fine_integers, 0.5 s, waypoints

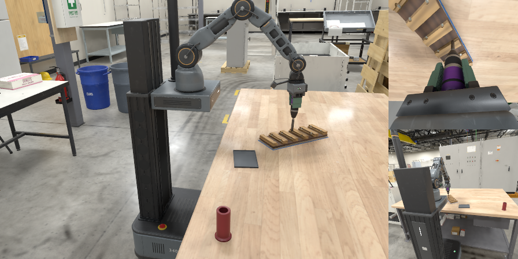R 559 23 164, 5 2 -100, -26 97 0, 36. Base. Camera 436 -1423 616, -23 90 -38, 97 24 -3
55853,2294,16387,-4023,30668,152,3582,0,0,0

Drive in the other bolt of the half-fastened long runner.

55960,2259,15940,-3995,30527,123,2522,5,0,3
